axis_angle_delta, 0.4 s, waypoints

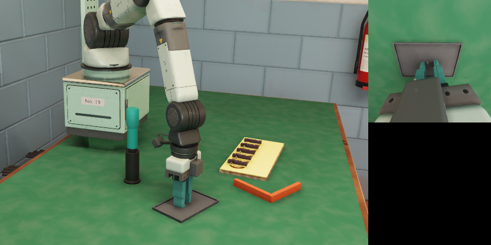R 348 -378 16, 0 0 -100, -27 -96 0, 22. Camera 577 -1385 552, -21 93 -31, 97 24 4

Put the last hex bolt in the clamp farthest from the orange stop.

position: -0.1 -0.1 0.6; rotation: 0.05 0.62 0.78 3.1
